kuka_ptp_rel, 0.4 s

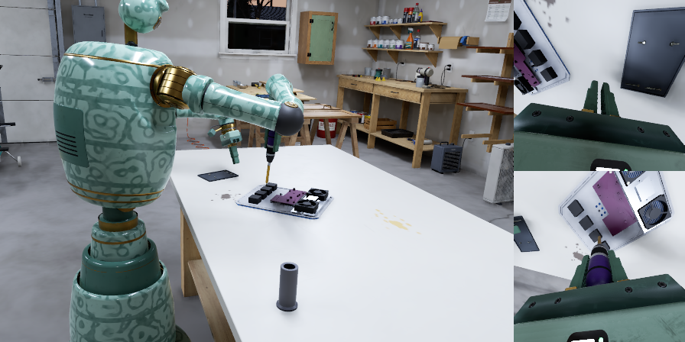R joints 71 60 -58 114 125 -120 -85, 446 -280 207, 1 11 -99, -7 -99 -11, 32. L joints 71 12 -73 68 101 -87 54, 547 -12 81, -1 -37 -93, 38 86 -34, 8. Torso joints 307. Base. Camera -716 -1223 557, 72 63 -28, 66 -75 4

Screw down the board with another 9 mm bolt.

R: PTP_REL {A1 -1.70, A2 2.36, A3 -1.79, A4 2.50, A5 -3.10, A6 -1.37, A7 0.98}
R: GRIP(0.1)
L: PTP_REL {A1 0.84, A2 -2.00, A3 -2.15, A4 -2.84, A5 -5.52, A6 -4.25, A7 -30.54}
L: GRIP(8.7)
